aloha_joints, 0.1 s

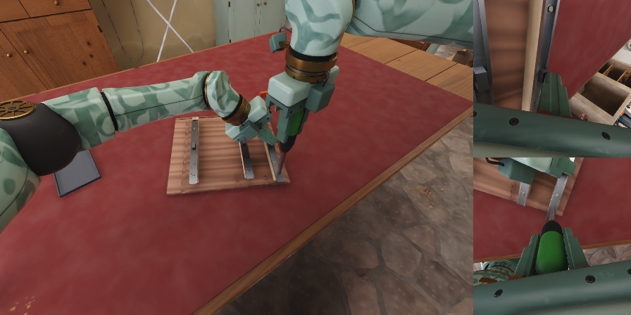R joints 122 39 -93 110 -114 112 5, 495 -152 934, 1 0 -100, 50 -87 1, 30. L joints 101 1 -99 61 -70 54 24, 587 -154 818, -6 -69 -72, -6 -72 70, 0. Torso joints 179. Base. Head -8 50. Camera 217 -10 1205, 64 -9 -77, -13 -99 0
[1.766, 0.022, -1.732, 1.061, -1.229, 0.936, 0.422, 0.00, 2.131, 0.678, -1.625, 1.921, -1.983, 1.959, 0.079, 0.27, 0.179, 0.000, 0.000, 0.000, -0.133, 0.874]

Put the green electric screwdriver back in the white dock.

[1.762, 0.015, -1.736, 1.049, -1.230, 0.940, 0.418, 0.00, 2.118, 0.682, -1.625, 1.921, -1.981, 1.949, 0.080, 0.18, 0.178, 0.000, 0.000, 0.000, -0.131, 0.874]
